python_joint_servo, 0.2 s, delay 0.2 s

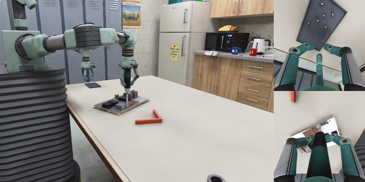R joints 109 61 -108 98 -110 102 34, 484 -369 160, 1 8 -100, -86 51 3, 26, tips 0 -22 145, 22 12 146, -13 9 145. L joints 92 57 -104 107 -121 93 -99, 464 317 50, 0 0 -100, -53 -85 0, 29, tips 0 22 146, 19 -12 146, -19 -11 147. Torso joints 285. Base. Camera -10 -1335 421, 48 83 -27, 87 -50 1
right.servo_j([1.895, 1.073, -1.878, 1.710, -1.912, 1.777, 0.599])
right.gripper.move(0.026)
right.move_thumb(0.000, -0.022, 0.145)
right.move_index(0.022, 0.012, 0.146)
right.move_middle(-0.013, 0.009, 0.145)
left.servo_j([1.598, 0.995, -1.812, 1.875, -2.114, 1.621, -1.732])
left.gripper.move(0.029)
left.move_thumb(0.000, 0.022, 0.146)
left.move_index(0.019, -0.012, 0.146)
left.move_middle(-0.019, -0.011, 0.147)
torso.move(0.285)
base.move(0.000, 0.000, 0.000)

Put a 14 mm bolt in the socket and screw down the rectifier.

right.servo_j([1.886, 1.072, -1.878, 1.709, -1.912, 1.768, 0.602])
right.gripper.move(0.012)
right.move_thumb(0.001, 0.007, 0.128)
right.move_index(-0.014, -0.011, 0.118)
right.move_middle(0.019, -0.010, 0.117)
left.servo_j([1.576, 0.989, -1.813, 1.863, -2.120, 1.600, -1.721])
left.gripper.move(0.013)
left.move_thumb(0.000, -0.010, 0.130)
left.move_index(-0.017, 0.010, 0.120)
left.move_middle(0.019, 0.011, 0.120)
